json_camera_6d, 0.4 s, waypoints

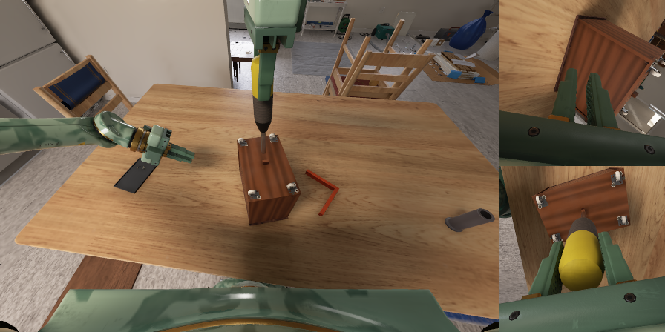R 21 -140 289, -1 59 81, -13 -80 59, 37. L -192 -29 531, 80 31 51, 57 -64 -51, 12. Base. Head 0 54. Camera 562, 0 -59 -81
{"right": {"position": [0.021, -0.140, 0.289], "rotation": [-0.991, 0.100, -0.088, -0.132, -0.800, 0.586], "gripper": 0.037}, "left": {"position": [-0.192, -0.029, 0.531], "rotation": [-0.172, -0.704, 0.689, 0.571, -0.641, -0.512], "gripper": 0.012}, "base": [0.000, 0.000, 0.000], "head": [0.000, 0.941]}

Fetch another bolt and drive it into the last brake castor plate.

{"right": {"position": [0.022, -0.141, 0.289], "rotation": [-0.991, 0.100, -0.087, -0.132, -0.800, 0.586], "gripper": 0.000}, "left": {"position": [-0.233, -0.028, 0.552], "rotation": [-0.471, -0.395, 0.789, 0.538, -0.837, -0.097], "gripper": 0.010}, "base": [0.000, 0.000, 0.000], "head": [0.000, 0.939]}
